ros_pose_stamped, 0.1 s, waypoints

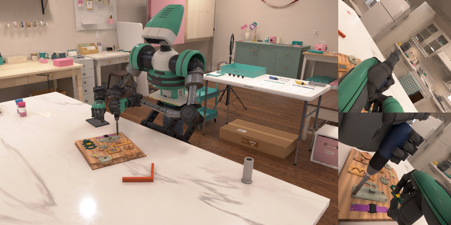R 522 -32 96, 22 27 -94, 59 73 35, 3, tips 17 34 106, 18 60 108, 6 43 74, -10 41 65, -21 39 60. L 517 -11 217, 82 -56 5, -56 -83 -1, 0, tips 65 -95 80, 22 -36 72, 5 -36 73, -11 -29 65, -28 -39 71. Base. Camera 1409 1269 713, -70 -63 -34, -68 74 2
right_pose: {position: {x: 0.5217, y: -0.0320, z: 0.0956}, orientation: {x: 0.329, y: 0.928, z: 0.167, w: 0.058}}
right_gripper: {position: 0.0033}
right_thumb: {thumb_x: 0.0175, thumb_y: 0.0337, thumb_z: 0.1059}
right_index: {index_x: 0.0185, index_y: 0.0604, index_z: 0.1077}
right_middle: {middle_x: 0.0065, middle_y: 0.0434, middle_z: 0.0743}
right_ring: {ring_x: -0.0096, ring_y: 0.0407, ring_z: 0.0655}
right_little: {little_x: -0.0213, little_y: 0.0394, little_z: 0.0595}
left_pose: {position: {x: 0.5173, y: -0.0112, z: 0.2174}, orientation: {x: 0.658, y: -0.206, z: 0.693, w: 0.212}}
left_gripper: {position: 0.0000}
left_thumb: {thumb_x: 0.0652, thumb_y: -0.0950, thumb_z: 0.0797}
left_index: {index_x: 0.0220, index_y: -0.0364, index_z: 0.0720}
left_middle: {middle_x: 0.0049, middle_y: -0.0358, middle_z: 0.0727}
left_ring: {ring_x: -0.0106, ring_y: -0.0292, ring_z: 0.0651}
left_little: {little_x: -0.0278, little_y: -0.0388, little_z: 0.0709}
base: {forward: 0.0000, left: 0.0000, turn_left: 0.000}

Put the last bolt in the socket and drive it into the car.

right_pose: {position: {x: 0.5223, y: -0.0328, z: 0.0952}, orientation: {x: 0.334, y: 0.926, z: 0.168, w: 0.053}}
right_gripper: {position: 0.0027}
right_thumb: {thumb_x: 0.0175, thumb_y: 0.0336, thumb_z: 0.1059}
right_index: {index_x: 0.0185, index_y: 0.0601, index_z: 0.1076}
right_middle: {middle_x: 0.0057, middle_y: 0.0440, middle_z: 0.0735}
right_ring: {ring_x: -0.0096, ring_y: 0.0407, ring_z: 0.0653}
right_little: {little_x: -0.0209, little_y: 0.0385, little_z: 0.0583}
left_pose: {position: {x: 0.5175, y: -0.0115, z: 0.2108}, orientation: {x: 0.651, y: -0.204, z: 0.698, w: 0.215}}
left_thumb: {thumb_x: 0.0648, thumb_y: -0.0957, thumb_z: 0.0798}
left_index: {index_x: 0.0220, index_y: -0.0379, index_z: 0.0666}
left_middle: {middle_x: 0.0049, middle_y: -0.0371, middle_z: 0.0670}
left_ring: {ring_x: -0.0109, ring_y: -0.0309, ring_z: 0.0612}
left_little: {little_x: -0.0280, little_y: -0.0397, little_z: 0.0682}
base: {forward: 0.0000, left: -0.0008, turn_left: 0.000}
